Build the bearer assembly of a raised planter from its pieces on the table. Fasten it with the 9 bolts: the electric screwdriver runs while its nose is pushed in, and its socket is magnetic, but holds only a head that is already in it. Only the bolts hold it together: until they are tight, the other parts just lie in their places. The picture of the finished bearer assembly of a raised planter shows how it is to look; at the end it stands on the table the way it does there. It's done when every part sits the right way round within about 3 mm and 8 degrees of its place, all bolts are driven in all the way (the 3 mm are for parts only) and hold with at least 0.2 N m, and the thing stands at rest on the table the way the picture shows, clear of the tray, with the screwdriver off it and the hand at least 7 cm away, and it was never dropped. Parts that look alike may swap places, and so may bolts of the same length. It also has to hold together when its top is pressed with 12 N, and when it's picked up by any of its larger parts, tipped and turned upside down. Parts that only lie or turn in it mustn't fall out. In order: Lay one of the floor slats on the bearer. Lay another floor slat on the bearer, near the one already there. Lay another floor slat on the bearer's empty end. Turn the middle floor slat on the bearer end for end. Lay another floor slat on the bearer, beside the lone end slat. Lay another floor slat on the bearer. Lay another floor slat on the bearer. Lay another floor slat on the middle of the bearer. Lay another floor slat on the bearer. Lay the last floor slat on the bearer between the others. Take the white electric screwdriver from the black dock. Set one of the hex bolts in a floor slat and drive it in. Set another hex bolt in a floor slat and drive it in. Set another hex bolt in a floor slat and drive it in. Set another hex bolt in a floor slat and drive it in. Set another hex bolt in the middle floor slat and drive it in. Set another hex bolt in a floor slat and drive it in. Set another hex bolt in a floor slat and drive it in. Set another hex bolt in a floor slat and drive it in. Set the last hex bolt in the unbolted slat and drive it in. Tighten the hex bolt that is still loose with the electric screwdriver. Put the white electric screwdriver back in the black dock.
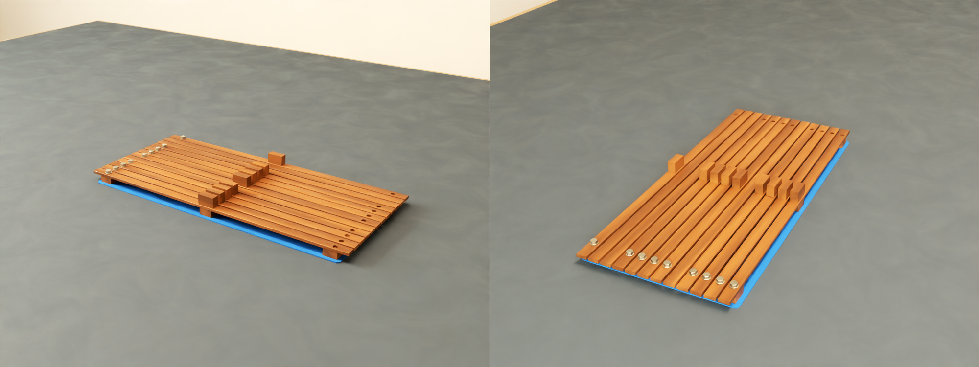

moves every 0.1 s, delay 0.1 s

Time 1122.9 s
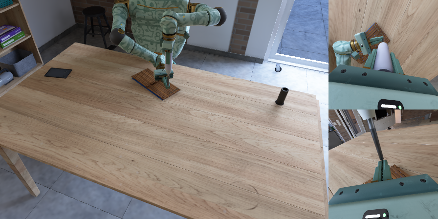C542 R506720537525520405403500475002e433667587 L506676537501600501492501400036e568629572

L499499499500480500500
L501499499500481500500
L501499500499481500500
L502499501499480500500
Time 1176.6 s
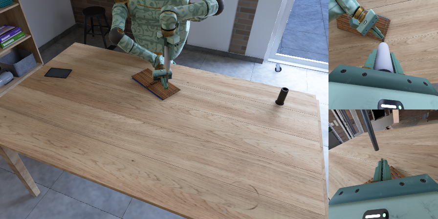C542 R504720535525520405403500475002e432665587 L504669536500600501572501431036e564618576

hold
hold
hold
hold
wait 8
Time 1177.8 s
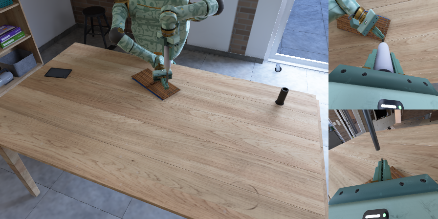C542 R504720535525521405403500475002e432665587 L504669536500600501572501431036e564618576

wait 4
L500499501
L500504501
L499508501
L500510501
L500510501
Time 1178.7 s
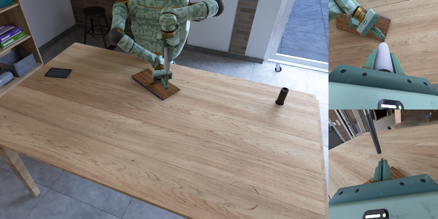C542 R504720535525521405403500475002e432665587 L504673536500600501572501431036e565620575

L500508501
R500498501 L500505501
L500503501
L500501501500502500500
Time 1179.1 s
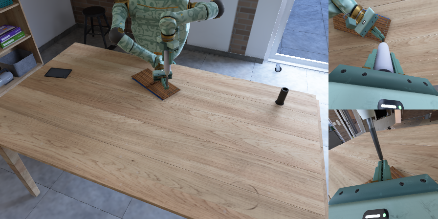C542 R504720535525521405403500475002e432665587 L504676536499600501572501431036e565621574

L500500500500509500500
L501500500500516500500
L501500501500519500500
L501500502500519500500
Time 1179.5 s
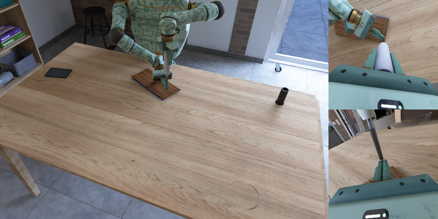C542 R504720535525521406403500475002e432665587 L505676535499600501554501416036e566623574

L501500502500520500500
L500500503500520500500
L498501502500519499500
L498500501500519499500
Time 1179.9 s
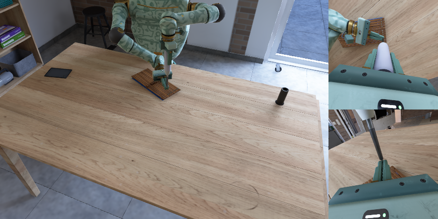C542 R504720535525521406403500475002e432665587 L505676536500600501531501405036e566626573

L498500500500520500500
L500500499500520500500
L501500500501519500500
L501500500500519500500
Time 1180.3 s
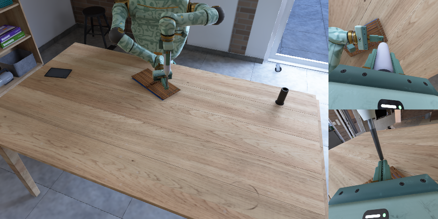C542 R504720535525521405403500475001e432665587 L504676535500600501502501400036e566629572

R500498501499500500500 L501500502500520500500
L502499503500520500500
L500500503500519499500
L499500502500519499500
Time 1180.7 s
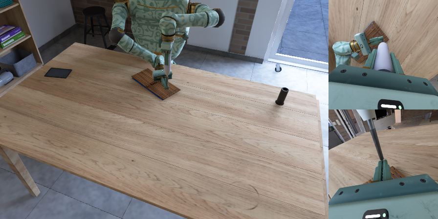C542 R504720535525521405403500474002e432665587 L505676535500600500473500404036e567632571

L499500501500520499500
L500500501501520500500
L500499501501519500500
L500499501500517500500
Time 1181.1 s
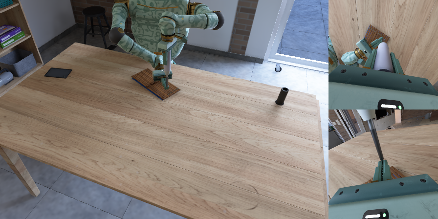C542 R504720535525521405403500475002e432665587 L505676535500600500447501415036e566635570

L500500501500511500500
hold
hold
hold
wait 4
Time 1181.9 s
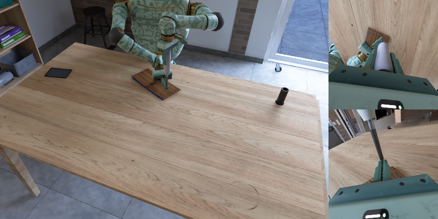C542 R504720535525521405403500475002e432665587 L505676535500600500439500421036e566636570

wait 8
L500498502
hold
L501497501
L501497501
hold
